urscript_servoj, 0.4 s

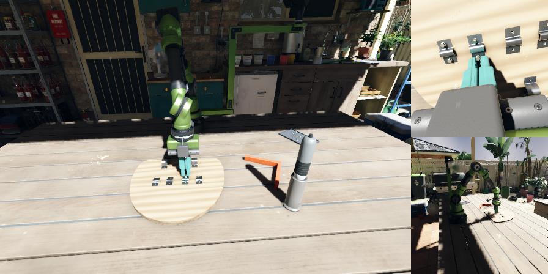R joints 15 30 16 113 -24 42 1, 401 -7 32, 6 0 -100, -3 -100 0, 6. Camera 906 29 422, -88 5 -47, 7 100 -2
servoj([0.2537, 0.5180, 0.2817, 1.9640, -0.4258, 0.7388, 0.0194])
rq_move(239)

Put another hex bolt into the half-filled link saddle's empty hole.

servoj([0.2529, 0.5246, 0.2808, 1.9567, -0.4269, 0.7421, 0.0180])
rq_move(245)
